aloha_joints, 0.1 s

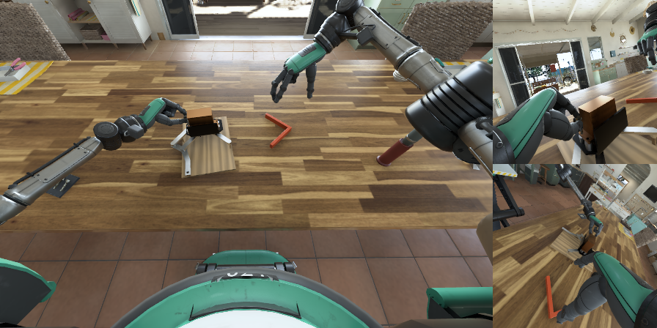R joints 89 24 -66 42 109 -96 -78, 596 -154 189, -11 1 -99, -18 98 3, 96, tips 15 -10 124, 23 103 125, 7 104 125, -10 40 66, -21 39 60. L joints 27 59 -34 97 122 -13 -38, 589 212 113, 39 -60 -70, -81 14 -57, 0, tips 16 -37 124, 16 -58 126, 7 -45 63, -10 -43 56, -22 -42 51. Torso joints 229. Base. Head -1 49. Camera 137 -1 506, 54 -1 -84, -1 -100 0
[0.474, 1.021, -0.592, 1.694, 2.136, -0.224, -0.671, 0.00, 0.016, -0.037, 0.124, 0.016, -0.058, 0.126, 0.007, -0.045, 0.063, -0.010, -0.043, 0.056, -0.022, -0.042, 0.051, 1.547, 0.422, -1.157, 0.735, 1.907, -1.683, -1.370, 1.00, 0.015, -0.010, 0.124, 0.023, 0.103, 0.125, 0.007, 0.104, 0.125, -0.010, 0.040, 0.066, -0.021, 0.039, 0.060, 0.229, 0.000, 0.000, 0.000, -0.013, 0.854]

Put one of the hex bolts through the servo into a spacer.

[0.467, 1.019, -0.587, 1.694, 2.136, -0.224, -0.675, 0.00, 0.017, -0.047, 0.121, 0.017, -0.047, 0.122, 0.007, -0.045, 0.063, -0.010, -0.043, 0.055, -0.021, -0.042, 0.051, 1.547, 0.422, -1.157, 0.735, 1.907, -1.683, -1.370, 1.00, 0.015, -0.011, 0.123, 0.023, 0.105, 0.125, 0.006, 0.105, 0.125, -0.010, 0.040, 0.065, -0.021, 0.039, 0.060, 0.229, 0.000, 0.000, 0.000, -0.013, 0.854]
